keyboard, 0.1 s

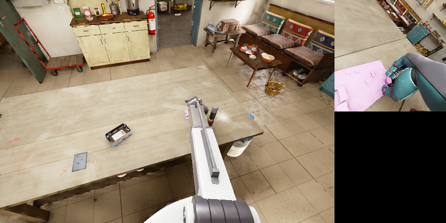R 255 879 786, 1 100 0, 80 -1 60, 24, tips 15 29 122, 24 67 123, 7 67 123, -8 32 78, -18 32 70. Base. Camera 905, 0 73 68, 100 0 0

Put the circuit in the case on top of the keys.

> x8 middle 0 -1 -1
